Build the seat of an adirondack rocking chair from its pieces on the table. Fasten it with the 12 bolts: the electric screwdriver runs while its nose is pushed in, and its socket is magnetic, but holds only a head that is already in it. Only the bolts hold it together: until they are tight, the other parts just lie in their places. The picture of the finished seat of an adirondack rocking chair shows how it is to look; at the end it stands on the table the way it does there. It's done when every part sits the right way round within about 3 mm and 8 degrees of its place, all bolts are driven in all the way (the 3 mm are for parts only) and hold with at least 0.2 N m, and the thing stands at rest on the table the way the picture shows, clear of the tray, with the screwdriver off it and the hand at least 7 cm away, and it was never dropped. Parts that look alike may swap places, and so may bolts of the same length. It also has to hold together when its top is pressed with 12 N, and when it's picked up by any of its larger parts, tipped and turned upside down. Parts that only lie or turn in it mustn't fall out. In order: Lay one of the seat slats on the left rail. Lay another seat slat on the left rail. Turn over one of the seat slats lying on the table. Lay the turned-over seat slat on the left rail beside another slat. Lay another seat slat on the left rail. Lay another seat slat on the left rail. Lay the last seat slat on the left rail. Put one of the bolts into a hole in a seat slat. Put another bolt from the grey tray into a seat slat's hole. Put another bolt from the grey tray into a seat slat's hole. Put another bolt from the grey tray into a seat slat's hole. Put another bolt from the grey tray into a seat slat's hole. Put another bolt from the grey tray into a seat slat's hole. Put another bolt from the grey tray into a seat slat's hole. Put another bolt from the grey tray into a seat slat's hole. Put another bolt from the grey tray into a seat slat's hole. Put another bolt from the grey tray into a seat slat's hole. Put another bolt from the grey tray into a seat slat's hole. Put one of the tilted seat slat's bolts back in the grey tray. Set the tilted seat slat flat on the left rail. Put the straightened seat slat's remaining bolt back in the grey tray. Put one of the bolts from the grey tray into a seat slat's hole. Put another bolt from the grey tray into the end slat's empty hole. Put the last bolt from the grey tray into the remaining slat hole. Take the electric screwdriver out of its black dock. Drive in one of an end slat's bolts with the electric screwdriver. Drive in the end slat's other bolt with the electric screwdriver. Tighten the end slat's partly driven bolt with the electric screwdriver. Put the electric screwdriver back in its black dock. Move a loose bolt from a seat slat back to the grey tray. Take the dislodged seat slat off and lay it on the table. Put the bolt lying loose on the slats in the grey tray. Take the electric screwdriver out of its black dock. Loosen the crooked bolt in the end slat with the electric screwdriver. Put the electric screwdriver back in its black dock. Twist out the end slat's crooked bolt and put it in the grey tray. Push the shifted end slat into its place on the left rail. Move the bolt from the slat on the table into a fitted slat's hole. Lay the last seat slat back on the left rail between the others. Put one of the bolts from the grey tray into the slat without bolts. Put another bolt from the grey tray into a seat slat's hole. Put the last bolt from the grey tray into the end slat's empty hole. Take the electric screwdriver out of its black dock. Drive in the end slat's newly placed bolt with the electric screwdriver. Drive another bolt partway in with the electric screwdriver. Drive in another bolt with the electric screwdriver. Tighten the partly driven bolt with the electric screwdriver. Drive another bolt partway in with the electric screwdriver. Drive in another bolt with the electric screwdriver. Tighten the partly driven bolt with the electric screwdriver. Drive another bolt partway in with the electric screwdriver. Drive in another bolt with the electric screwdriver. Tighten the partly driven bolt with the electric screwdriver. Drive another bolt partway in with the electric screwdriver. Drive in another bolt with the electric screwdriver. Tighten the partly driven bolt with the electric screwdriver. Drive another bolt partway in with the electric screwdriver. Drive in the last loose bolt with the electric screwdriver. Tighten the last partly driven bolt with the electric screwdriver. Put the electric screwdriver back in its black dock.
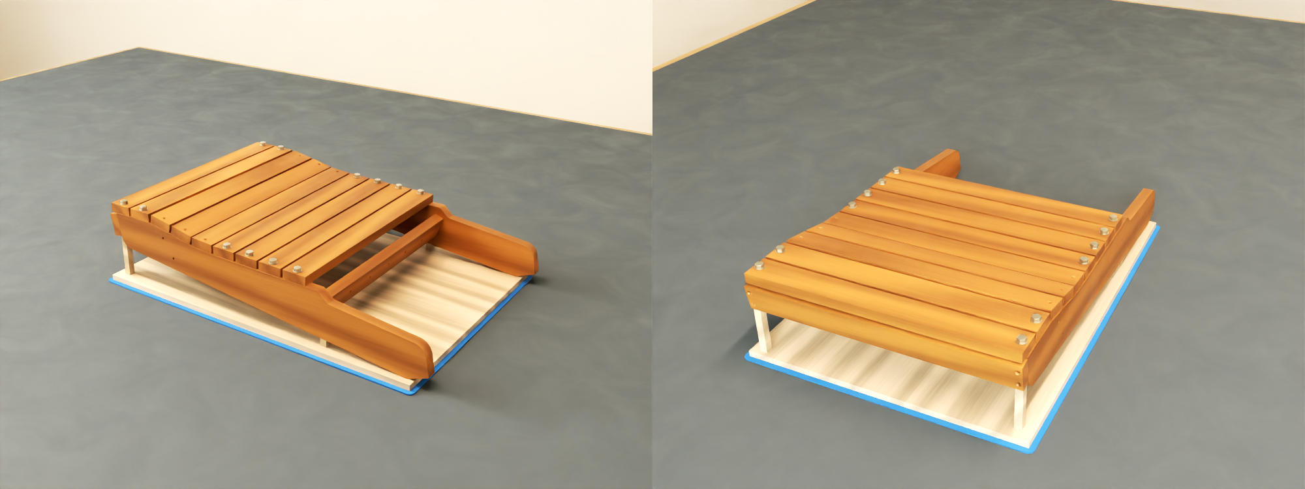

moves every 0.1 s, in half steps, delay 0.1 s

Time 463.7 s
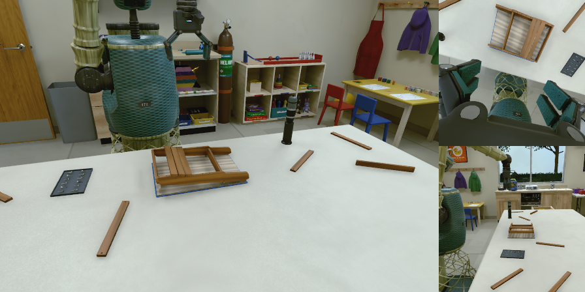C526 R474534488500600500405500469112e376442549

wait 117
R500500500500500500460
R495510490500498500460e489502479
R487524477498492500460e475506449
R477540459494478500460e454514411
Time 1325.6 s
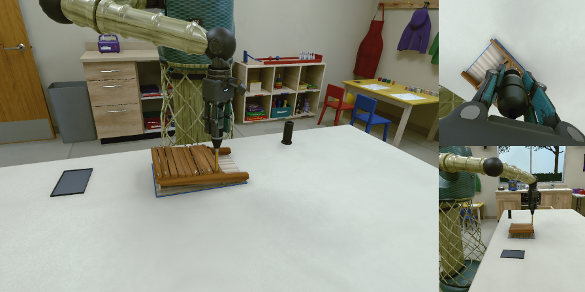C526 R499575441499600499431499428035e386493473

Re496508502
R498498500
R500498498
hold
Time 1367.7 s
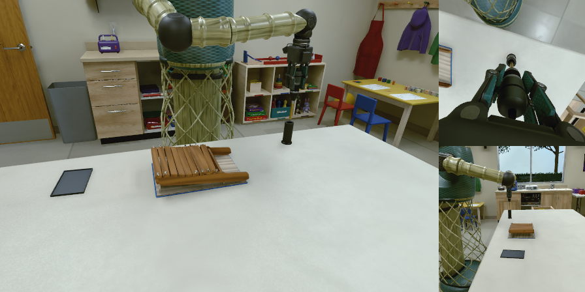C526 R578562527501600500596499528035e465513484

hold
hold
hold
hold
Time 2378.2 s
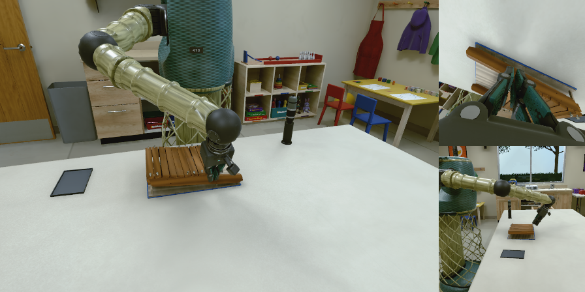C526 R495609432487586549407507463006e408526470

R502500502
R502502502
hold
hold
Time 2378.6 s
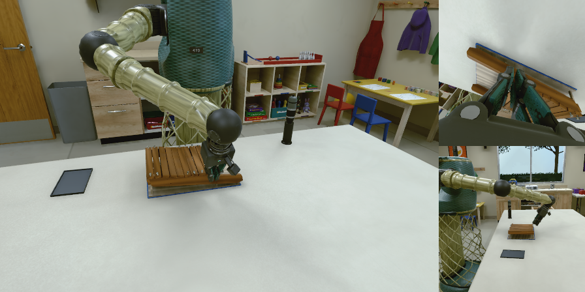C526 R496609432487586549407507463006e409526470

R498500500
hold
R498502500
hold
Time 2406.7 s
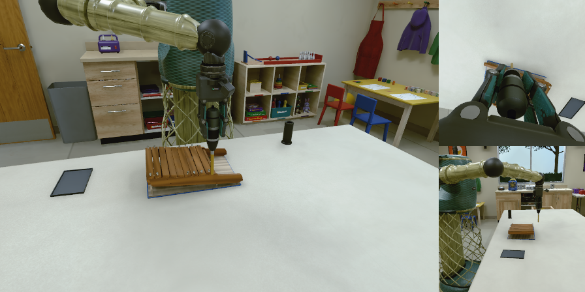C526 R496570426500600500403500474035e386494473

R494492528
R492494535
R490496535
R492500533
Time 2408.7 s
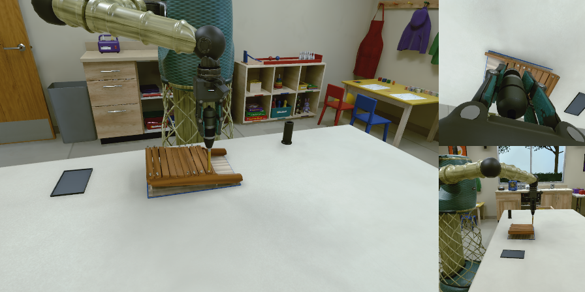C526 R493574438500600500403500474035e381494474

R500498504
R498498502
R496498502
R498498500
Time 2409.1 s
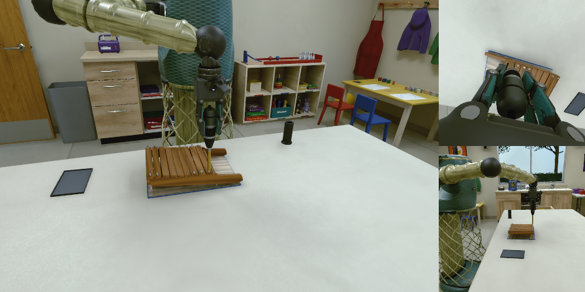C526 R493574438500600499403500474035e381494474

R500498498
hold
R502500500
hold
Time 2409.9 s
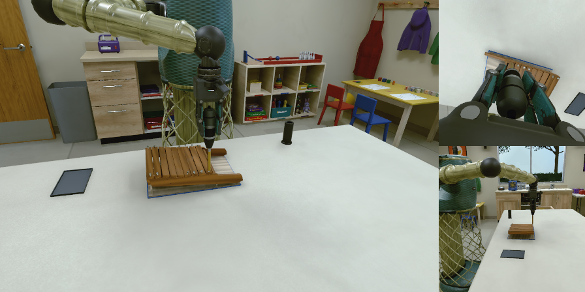C526 R493574438500600500403500474035e380494474

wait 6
R500504500
R500506500
R500508500
R500508500
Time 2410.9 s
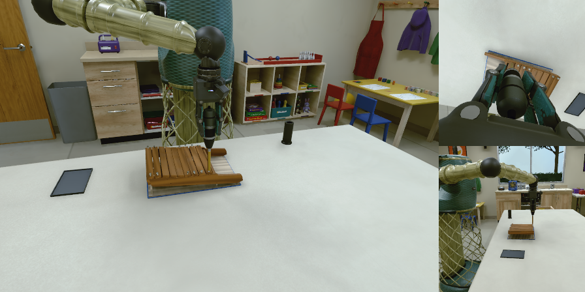C526 R493574438500600500403500474035e380494474

hold
hold
hold
hold
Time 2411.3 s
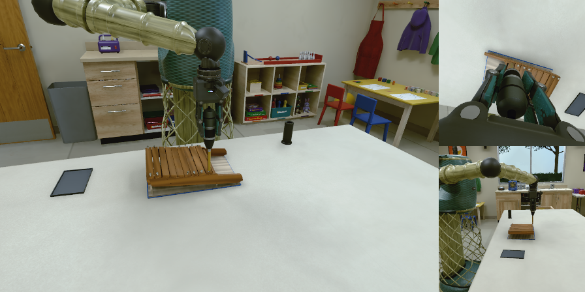C526 R493575438500600500403500474035e381494474

R500508500
hold
hold
hold
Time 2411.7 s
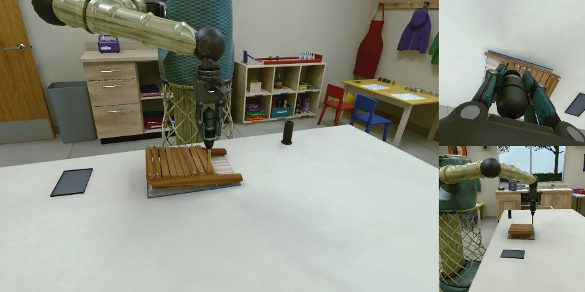C526 R493575438500600500403500474035e381495474

hold
hold
hold
hold
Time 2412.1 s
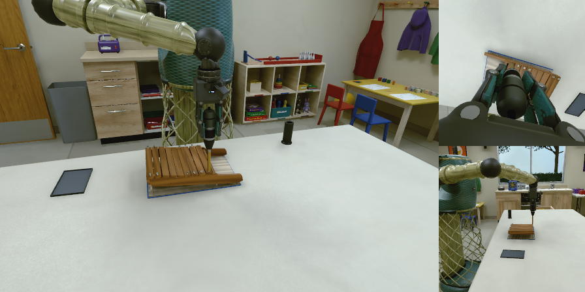C526 R493575438500600500403500474035e381495474

R500506502
hold
R500506500
R500508500
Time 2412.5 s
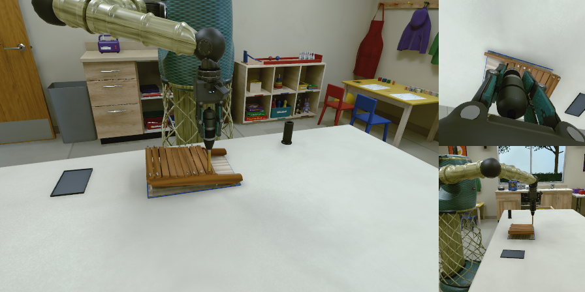C526 R493575438500600500403500474035e381495474

hold
hold
hold
hold
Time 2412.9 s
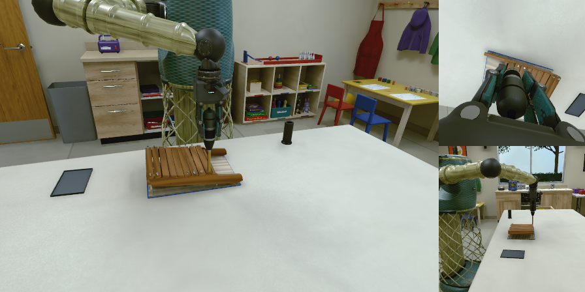C526 R493575438500600500403500474035e381495474

hold
R500506500
hold
R500508500
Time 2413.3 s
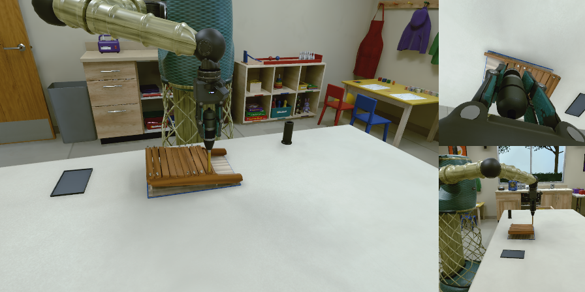C526 R493575438500600500403500474035e381495474

hold
hold
hold
hold
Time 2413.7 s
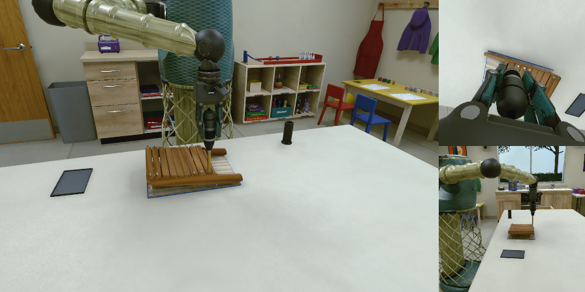C526 R493576438500600500403500474035e381495474

hold
R500508500
hold
hold
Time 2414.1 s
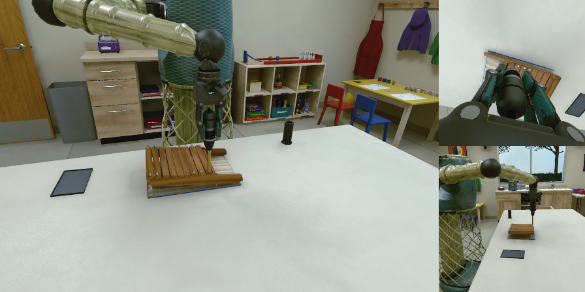C526 R493576438500600500403500474035e381495474

hold
hold
hold
hold
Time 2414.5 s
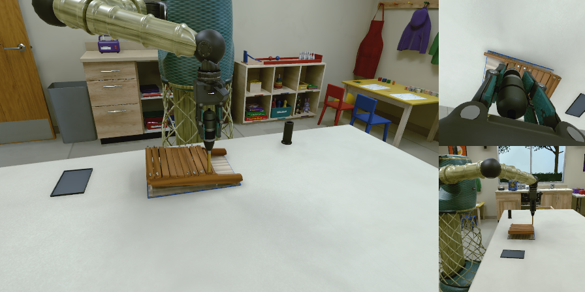C526 R493576438500600500403500474035e381495474

hold
R500506500
hold
hold
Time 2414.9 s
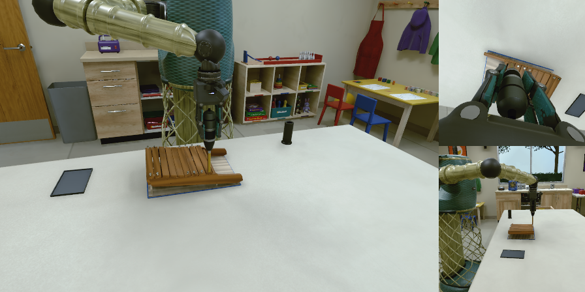C526 R493576438500600500403500474035e381495474

hold
R500502500
R500492500
R500482500
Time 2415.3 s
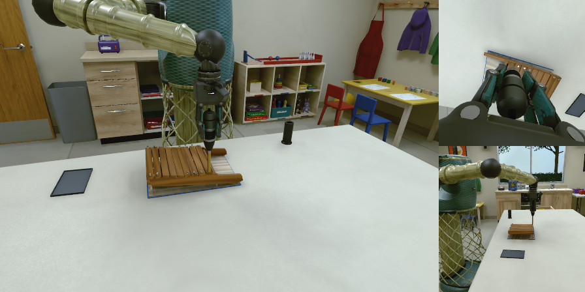C526 R493576438500600500403500474035e381495474

R500486502
R500488502e500502500
hold
hold
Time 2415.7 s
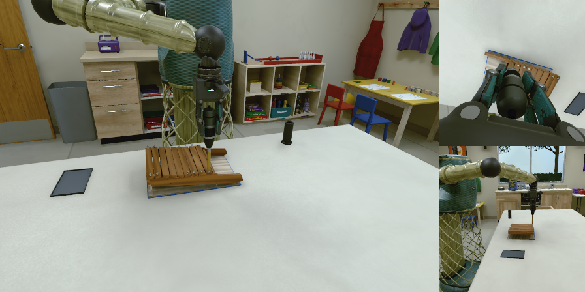C526 R493574438500600500403500474035e380494474

hold
hold
hold
hold
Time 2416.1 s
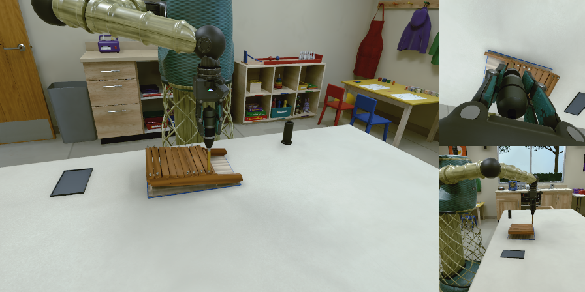C526 R493574438500600500403500474035e380495474

hold
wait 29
R498496500
R490488497
R482482495
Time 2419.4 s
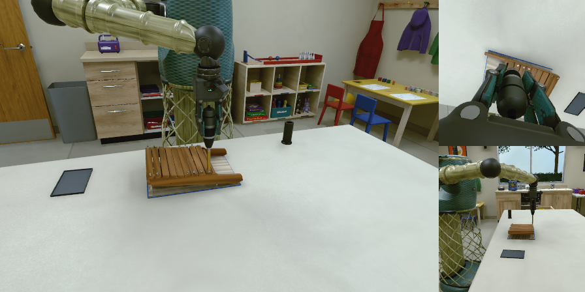C526 R493574438500600500403500474035e380495474

R474488494
R473500492
R484504493
R496504498
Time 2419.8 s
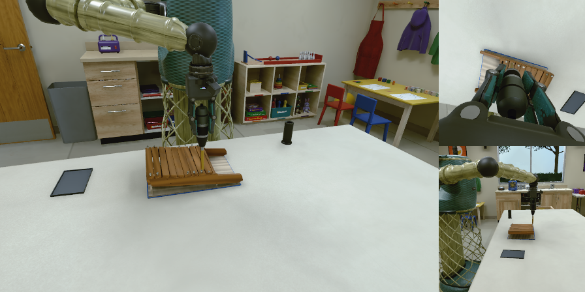C526 R487572436500600500403500474035e376494476

R502502502
R502502502
hold
hold
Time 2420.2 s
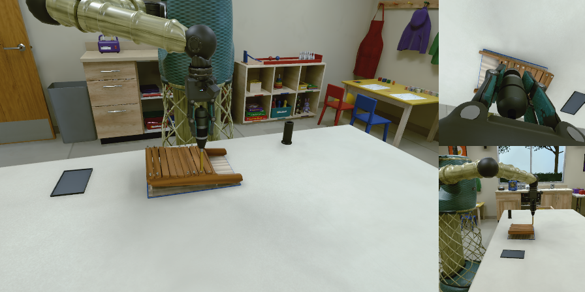C526 R487573436500600500403500474035e376494476

hold
R504500500
hold
R504498504
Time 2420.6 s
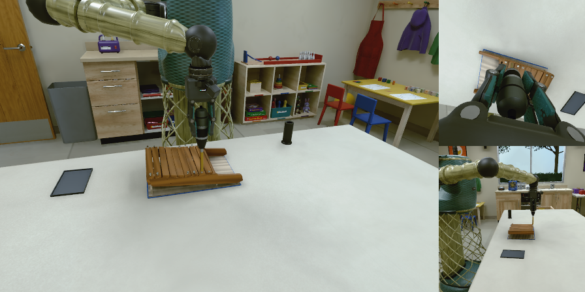C526 R488574436500600500403500474035e376494476

R502496504
R500496506
R498498504
R496498502
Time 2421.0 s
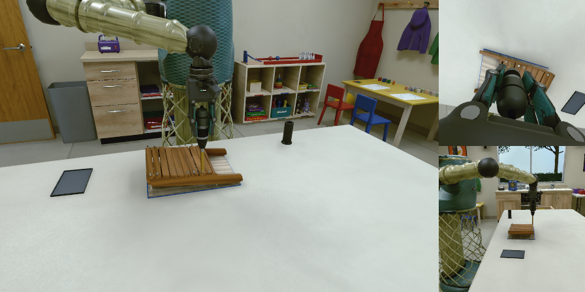C526 R488574437500600500403500474035e376494475

R496498498
R498500498
R502500498
hold
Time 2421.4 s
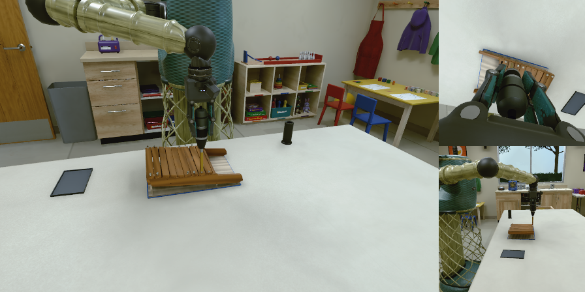C526 R487574436501600500403501474035e375494476

hold
R502500502
hold
hold
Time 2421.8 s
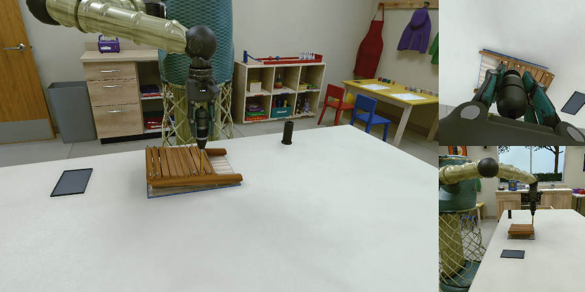C526 R488574436500600500403500474035e376494476

hold
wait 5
R500502502
hold
R500504500
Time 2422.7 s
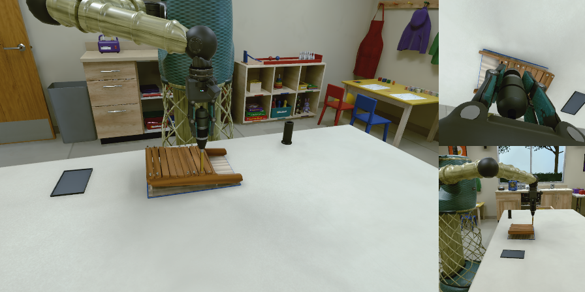C526 R488574437500600500403500474035e376494476

hold
hold
hold
hold
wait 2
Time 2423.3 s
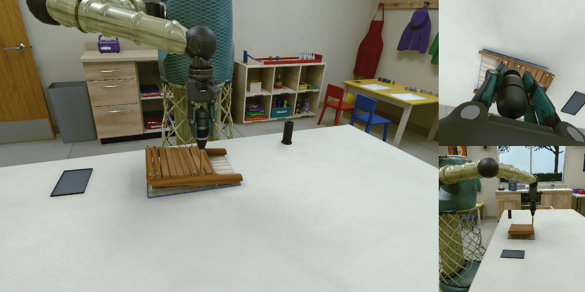C526 R488574436500600500403500474035e376494476

R500506500
R500508500
R500508500
hold
R500508502
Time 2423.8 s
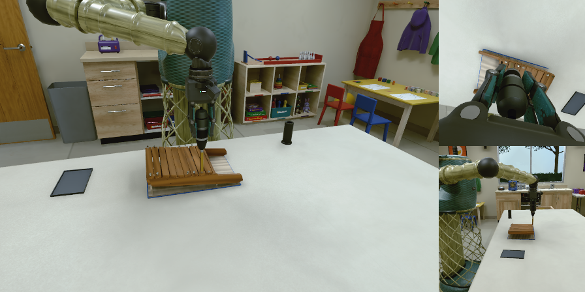C526 R488575436500600500403500474035e376495476

hold
hold
hold
hold
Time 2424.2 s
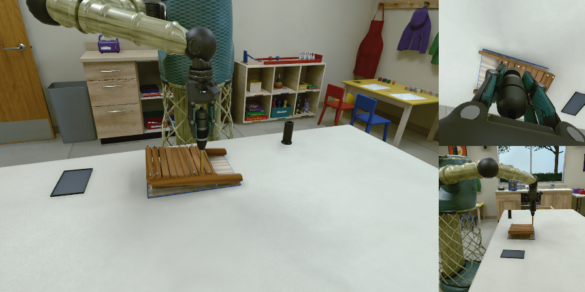C526 R488575437500600500403500474035e376495476

R500506500
hold
hold
hold
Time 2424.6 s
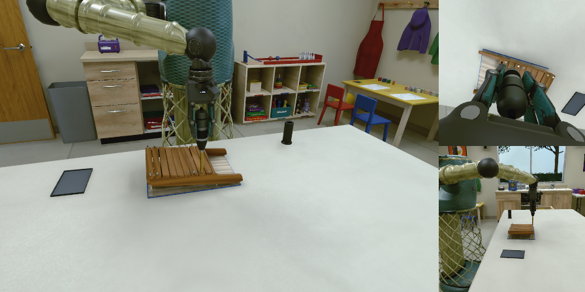C526 R488575437500600500403500474035e376495476

hold
hold
hold
hold
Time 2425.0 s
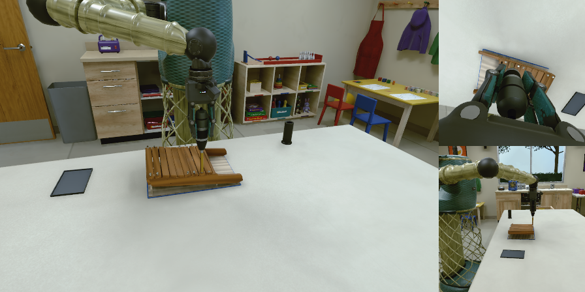C526 R488575437500600500403500474035e376495476

hold
hold
hold
hold
